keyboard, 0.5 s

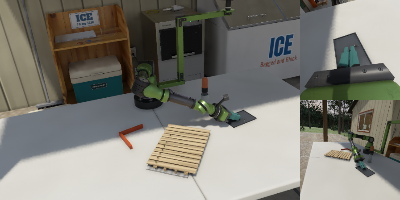R 375 841 1269, 84 48 24, 28 0 -96, 6. Camera 1622, -4 49 87, 100 8 0

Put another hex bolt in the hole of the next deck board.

> a3 r8 j1 x2
